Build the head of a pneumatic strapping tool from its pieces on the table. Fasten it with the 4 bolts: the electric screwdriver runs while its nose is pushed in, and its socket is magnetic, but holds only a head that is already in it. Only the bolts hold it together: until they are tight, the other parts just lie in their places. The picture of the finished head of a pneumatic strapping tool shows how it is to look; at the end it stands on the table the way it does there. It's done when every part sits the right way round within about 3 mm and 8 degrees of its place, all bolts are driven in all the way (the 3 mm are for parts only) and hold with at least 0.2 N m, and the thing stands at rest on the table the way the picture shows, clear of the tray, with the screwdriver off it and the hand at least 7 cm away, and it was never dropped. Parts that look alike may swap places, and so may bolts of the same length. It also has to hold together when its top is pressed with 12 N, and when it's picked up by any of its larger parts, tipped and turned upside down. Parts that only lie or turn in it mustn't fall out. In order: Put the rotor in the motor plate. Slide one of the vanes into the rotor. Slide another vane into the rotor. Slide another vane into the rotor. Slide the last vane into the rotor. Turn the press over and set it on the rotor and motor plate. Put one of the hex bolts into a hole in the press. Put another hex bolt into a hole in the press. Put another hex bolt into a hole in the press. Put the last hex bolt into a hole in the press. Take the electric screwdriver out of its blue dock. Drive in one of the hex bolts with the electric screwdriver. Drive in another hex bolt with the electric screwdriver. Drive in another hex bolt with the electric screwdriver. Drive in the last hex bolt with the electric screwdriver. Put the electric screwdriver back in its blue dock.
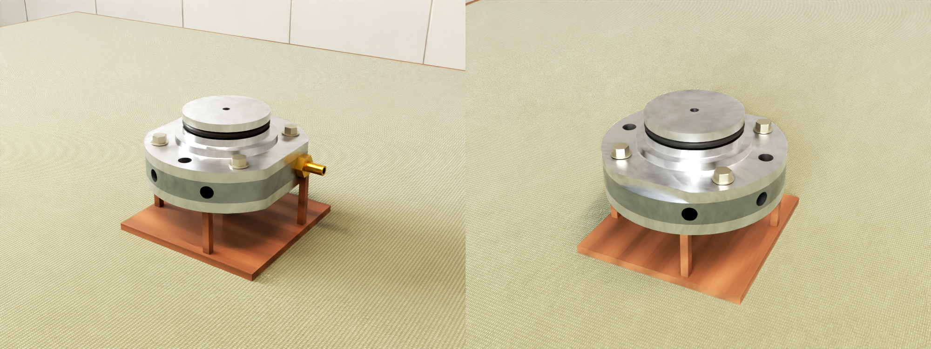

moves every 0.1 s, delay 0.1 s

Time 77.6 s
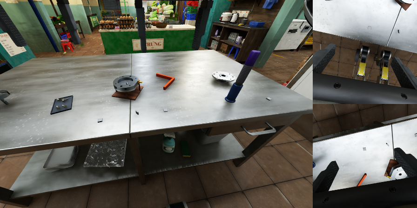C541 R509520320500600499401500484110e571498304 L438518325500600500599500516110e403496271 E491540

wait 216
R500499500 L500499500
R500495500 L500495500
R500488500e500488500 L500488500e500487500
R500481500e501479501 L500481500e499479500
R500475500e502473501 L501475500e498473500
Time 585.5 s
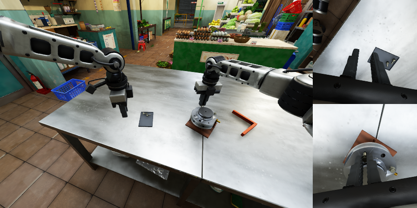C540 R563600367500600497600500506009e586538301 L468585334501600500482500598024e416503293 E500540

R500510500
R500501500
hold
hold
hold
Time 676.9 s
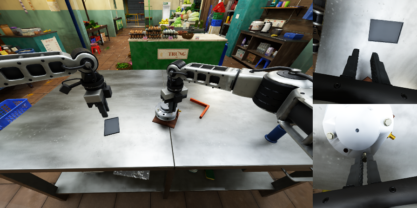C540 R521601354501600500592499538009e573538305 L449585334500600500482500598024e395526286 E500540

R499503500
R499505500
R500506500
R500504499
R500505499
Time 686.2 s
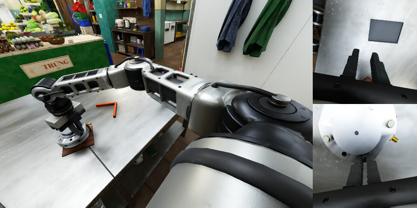C540 R418604324500600501530499595009e489540332 L387585256500600500413500549024e390526184 E450540

hold
hold
hold
R500497500
R500492501
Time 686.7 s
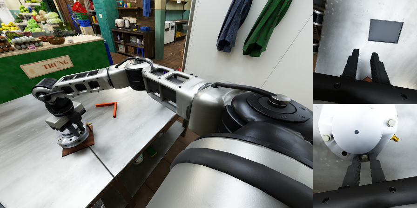C540 R418605324500600500530500595019e489540332 L387585256500600500413500549024e390526184 E450540

R501485502500501500500
R504479503500502500500
R510471507500504500500
R515464512500506500500
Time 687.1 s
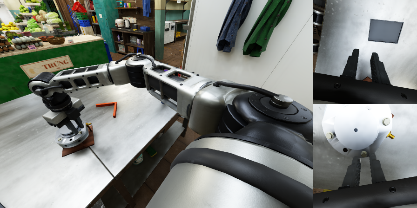C540 R419599325500600500531500595019e490538333 L387585256500600500413500549024e390526184 E450540

R520460516500509500500
R523459518500511499500
R524459520500511499500
R524459521500511500500
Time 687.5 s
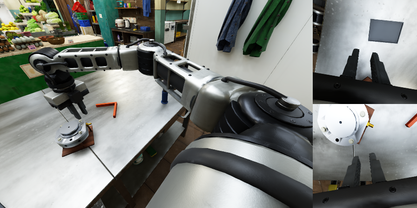C540 R427582331500600500543500590019e499529339 L387585256500600500413500549024e390526184 E450540

R525458521500512500500
R525458520500512499500
R527463521500511499500e522481505
R529471522500511500500
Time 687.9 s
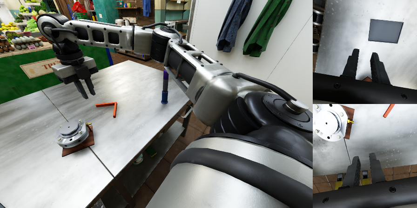C540 R438564340500600500558500582019e508522342 L387585256500600500413500549024e390526184 E450540

R533480525500511500500
R536488529500511500500
R538494531500512500500
R539498532500512499500
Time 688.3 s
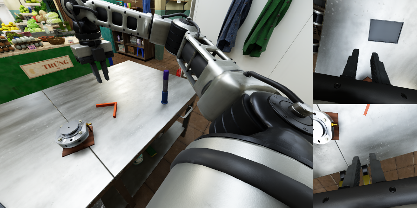C540 R452555351500600500570500571019e521518345 L387586256500600500413500549024e390526184 E450540

R540500532500511499500
R540501533500511500500
R542501533500511500500
R542502533500511500505
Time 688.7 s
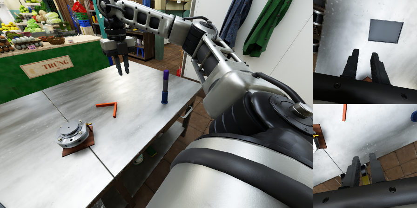C540 R471554367500600500583500556019e539521347 L387586256500600500413500549024e390526184 E450540

R542502535500511500500
R542501535500512499507
R541502534500512499500
R539504533500511500517
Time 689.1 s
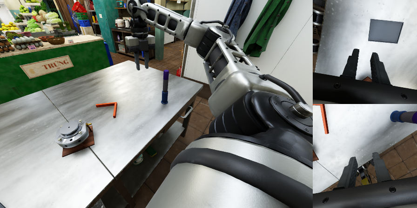C540 R487555380500600500590500543031e547523346 L387586256500600500413500549024e390526184 E450540

R539507533501511500500
R539510532501511500515
R537512530500512500500
R533513528500511500507
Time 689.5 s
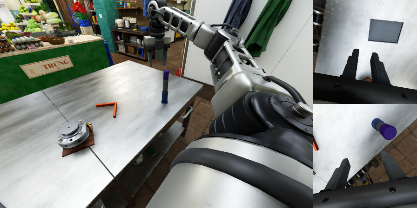C540 R504558394500600500596500527063e553525345 L387586256500600500413500549024e390526184 E450540

R526513521501510499500
R518513514501508499500
R508511507500506500500
R502507504500504500500
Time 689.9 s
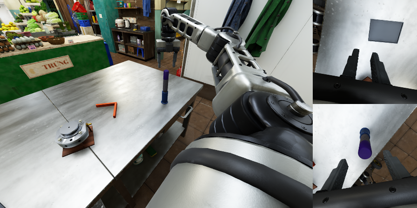C540 R516564404500600500599500511070e554527345 L387586256500600500413500549024e390526184 E450540

R499504501
hold
R500500500
hold
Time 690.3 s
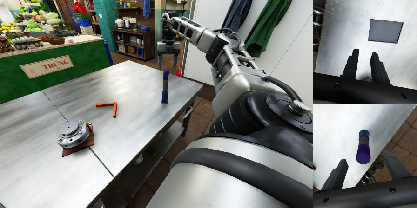C540 R516566404500600500600500509070e554527345 L387586256500600500413500549024e390526184 E450540

hold
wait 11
R499501499
R498504498500500500496
R498508497
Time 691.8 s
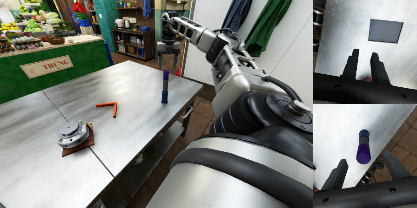C540 R516566404500600500600500509070e554527345 L387586256500600500413500549024e390526184 E450540

R498513497500500500492
R498519498
R499524498500500500495e506504498
R500526499
